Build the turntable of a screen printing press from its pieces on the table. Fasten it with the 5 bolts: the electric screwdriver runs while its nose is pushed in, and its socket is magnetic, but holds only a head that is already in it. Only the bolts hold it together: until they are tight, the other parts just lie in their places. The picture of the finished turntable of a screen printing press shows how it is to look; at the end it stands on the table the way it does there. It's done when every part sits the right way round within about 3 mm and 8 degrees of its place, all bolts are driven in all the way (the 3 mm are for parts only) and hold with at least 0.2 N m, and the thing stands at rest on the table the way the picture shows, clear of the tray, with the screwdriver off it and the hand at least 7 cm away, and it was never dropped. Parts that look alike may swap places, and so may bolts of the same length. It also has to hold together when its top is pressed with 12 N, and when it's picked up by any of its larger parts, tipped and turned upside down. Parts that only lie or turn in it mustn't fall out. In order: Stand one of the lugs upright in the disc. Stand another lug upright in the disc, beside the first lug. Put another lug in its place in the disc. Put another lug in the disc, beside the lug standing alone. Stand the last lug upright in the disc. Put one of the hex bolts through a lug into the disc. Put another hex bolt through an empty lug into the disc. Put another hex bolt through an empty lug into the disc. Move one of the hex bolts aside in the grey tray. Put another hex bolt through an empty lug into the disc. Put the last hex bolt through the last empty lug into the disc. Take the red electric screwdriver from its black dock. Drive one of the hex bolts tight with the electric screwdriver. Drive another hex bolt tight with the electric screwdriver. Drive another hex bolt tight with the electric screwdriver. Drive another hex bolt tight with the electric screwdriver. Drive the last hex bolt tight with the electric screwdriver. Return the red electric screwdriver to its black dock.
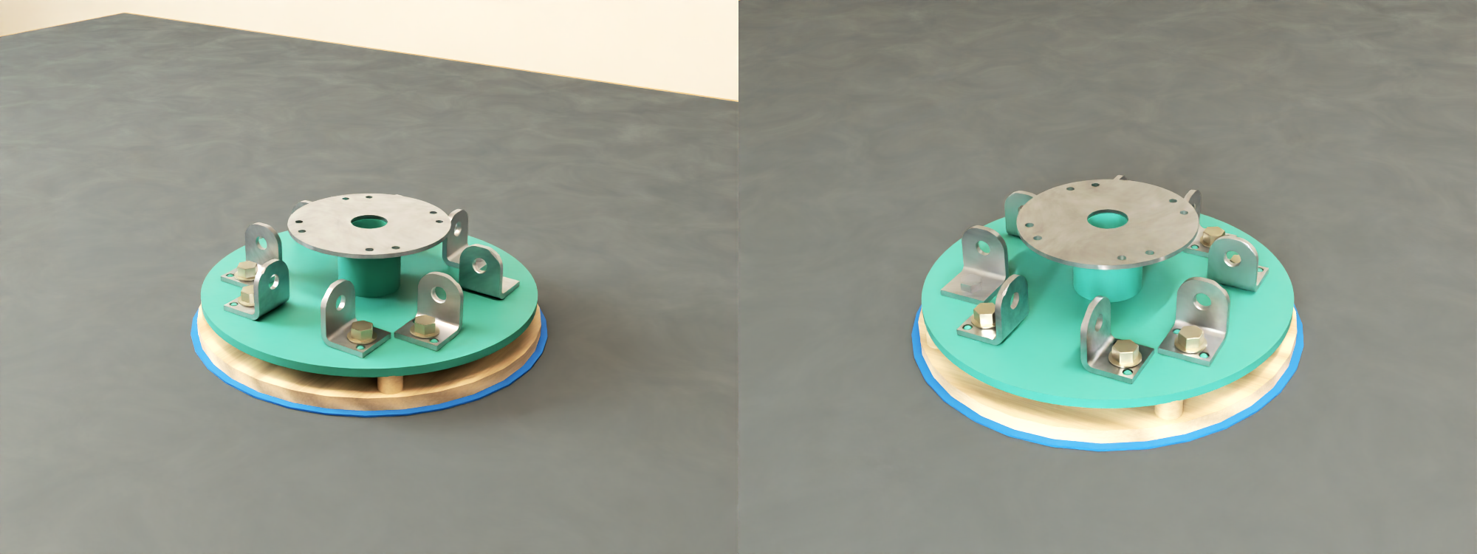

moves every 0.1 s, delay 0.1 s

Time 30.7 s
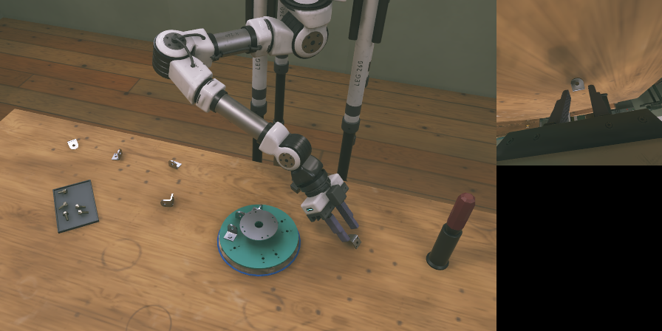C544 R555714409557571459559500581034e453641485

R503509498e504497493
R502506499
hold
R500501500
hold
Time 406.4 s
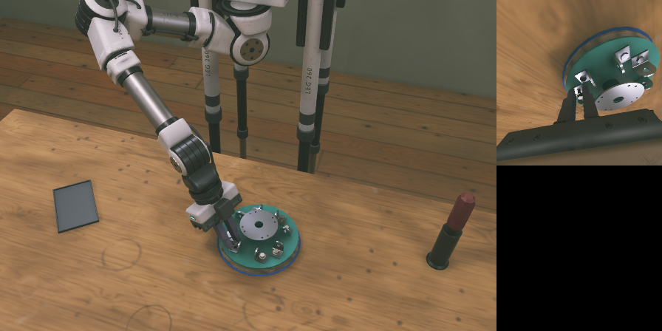C544 R488711402534591475568494573014e419612478

hold
hold
hold
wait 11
R500501500
R499502500
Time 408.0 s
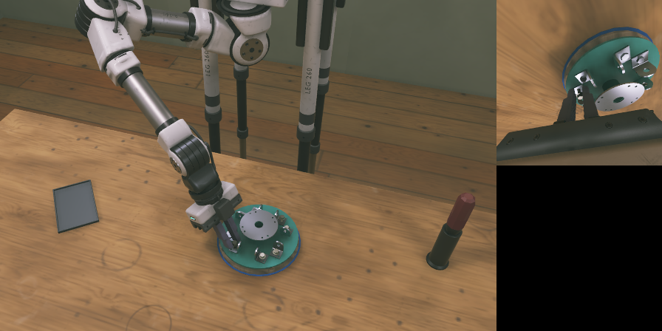C544 R488711402534591475568494573014e419613478

R499503499
R500502499500500500514
R500501500500500500505
hold
hold
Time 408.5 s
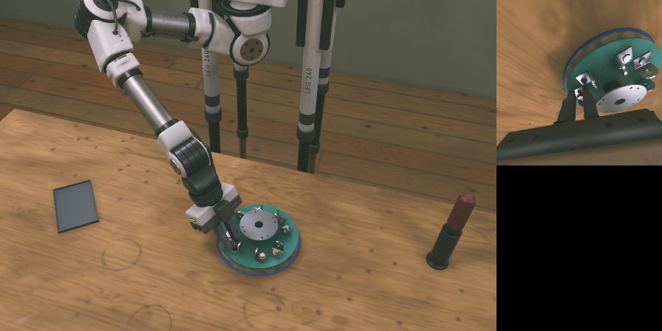C544 R488712402534591475568494573016e419613478

hold
hold
hold
hold
hold
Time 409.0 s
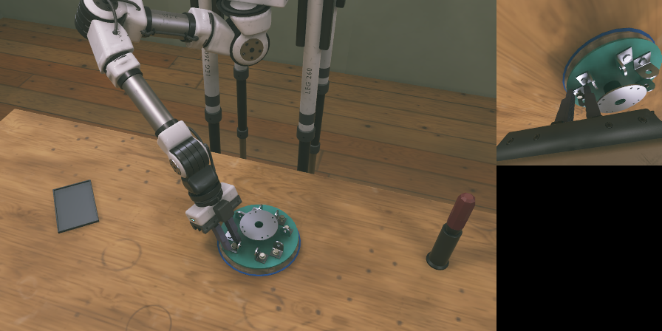C544 R488712402534591475568494573019e419613478

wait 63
R500493500
R501483500
R507473499500498500500
R515467499501494501535
R526468498501488502500
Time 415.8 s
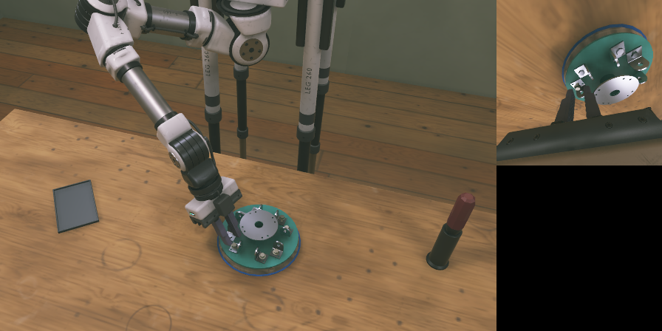C544 R489704402535591476567494574019e420609480

R539473497502483504500e509506477
R546477497502480505500e512512466
R548479497502478505500
R549479497502478505500e525504460
R551480496501478505500e527512458
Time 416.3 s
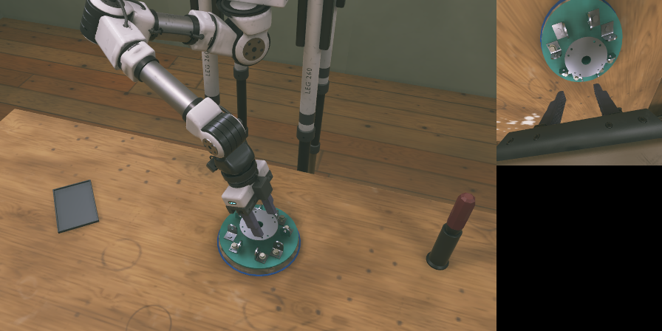C544 R508691401533594489543496590054e426611468

R551480496501478505500
R551480496500478505500
R550480497500478506500e543498464
R550479498499478506500e543509464
R550480498499478505500e545511466
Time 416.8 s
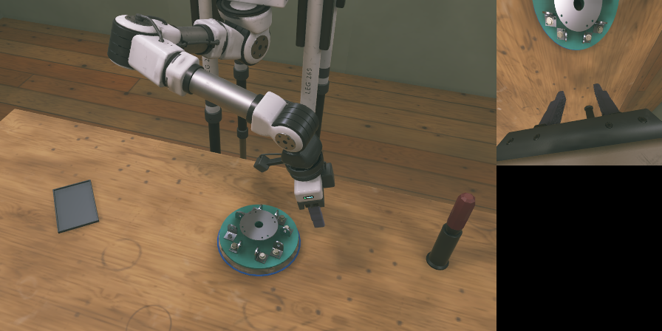C544 R535680399525597502503497600054e445613447

R550480497498478505500
R551481498498478505500
R551481499497478505500e556506479
R550481497497478505500e557510481
R549480495497478504500
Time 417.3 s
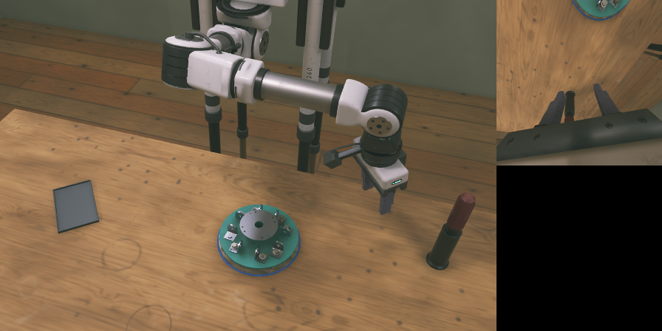C544 R561670398514599508463498593054e472616432

R550479496496478504500
R550480498495479504500
R550480498495479504500
R549481496495479503500
R543488497495482502500
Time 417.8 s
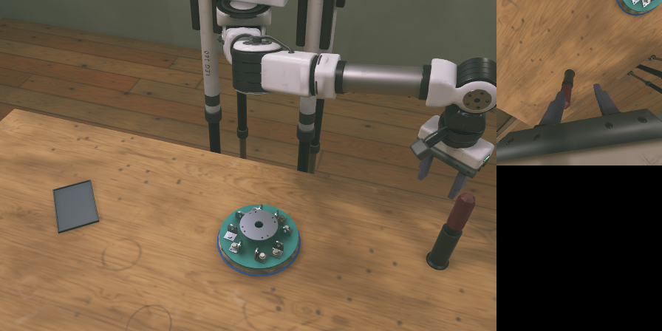C544 R588659397503600505430499571054e505615430

R532497497496486501500
R518507497498492501500
R507514498499497500500
R500513499
R499506499
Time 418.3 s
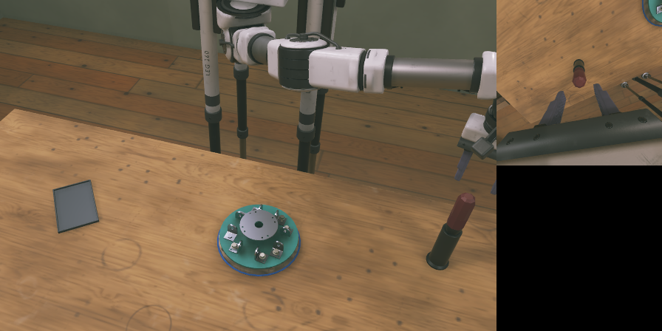C544 R602659396500600500416500555054e522617434

hold
hold
hold
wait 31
R500501500500499500500
R499506500500495500500
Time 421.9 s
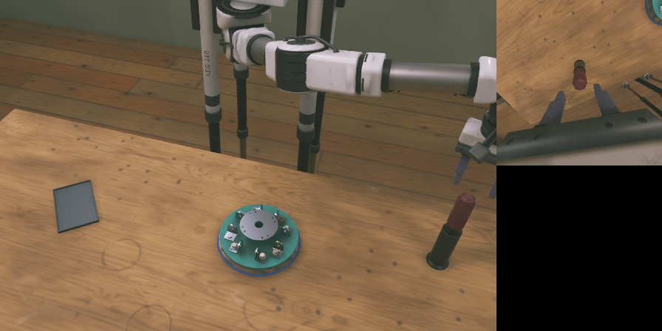C544 R602660396500600500416500555054e521617433

R498513499500489500500
R498518499500485500500
R498521500500484500500
R499523500500489500500
R500526500500494500500
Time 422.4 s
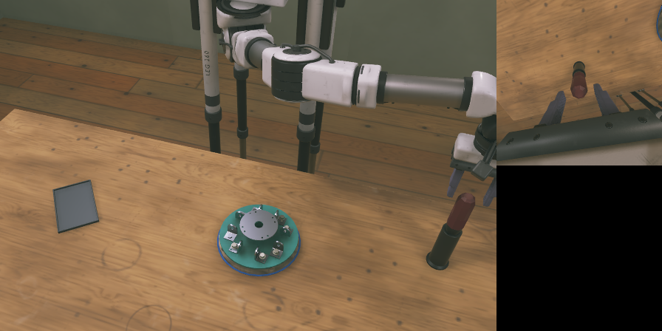C544 R601668395500600500406500535054e519621431

R501528500
R500528500
R499525500
R499520500
R499511500
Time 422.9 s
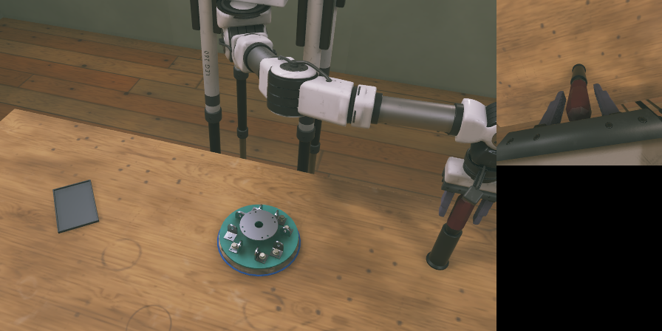C544 R601682395500600500405500532054e518627429

hold
R500500500
R500500500500500500460
R500500500500500500460
R500500500500500500460
R500500500500500500460
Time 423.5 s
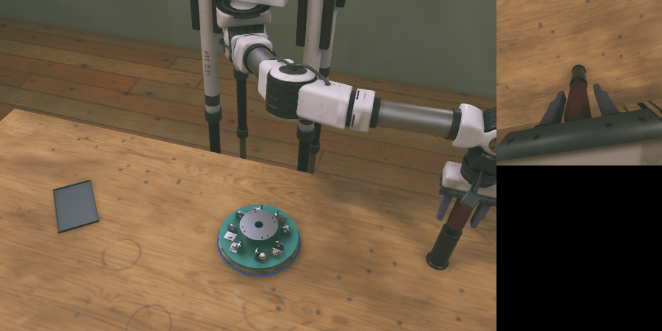C544 R601684395500600500405500532046e517628429

R500500500500500500468
hold
hold
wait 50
R499496500
R499485500
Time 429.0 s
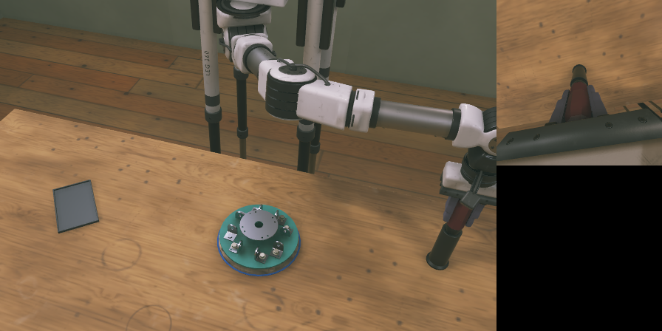C544 R601684395501600500405501532031e517628429

R500472501
R500461502
R500457501
R500455500
R499456500
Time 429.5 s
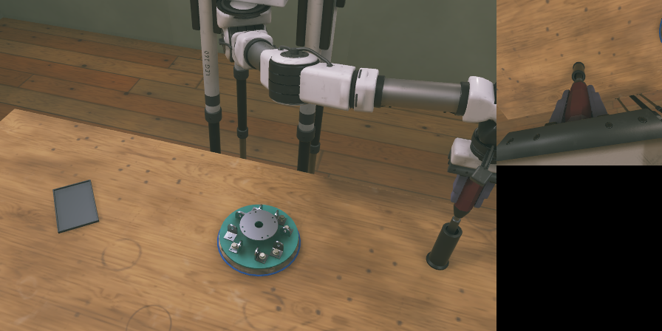C544 R601667396500600500405500533031e518622431

R495459501
R484468504
R468483508
R454496511
R447503514
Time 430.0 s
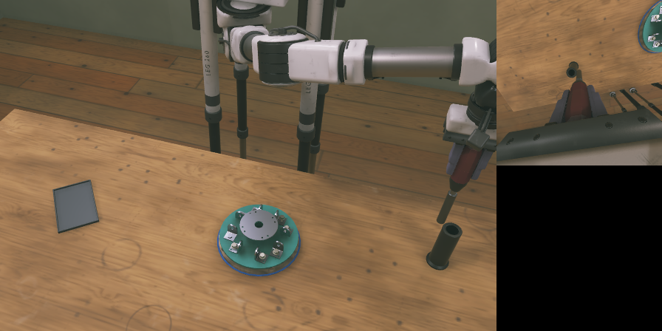C544 R591652398501600500405501532031e513613433

R446507516e439500498
R447510518
R447511518
R446510517
R445510516
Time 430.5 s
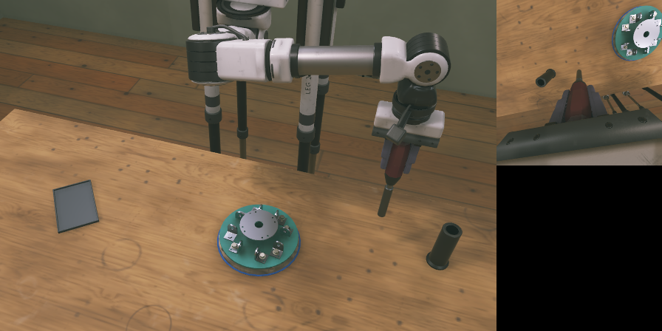C544 R563657406501600499405501532031e481612432

R447510515
R448509514
R449508514e452509519
R449509514
R449512514
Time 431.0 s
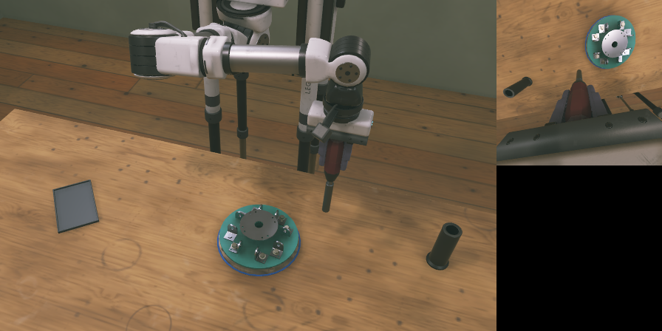C544 R536661413501600500405501533031e453614441

R453516514
R461518513
R473520509
R487520505
R497515502
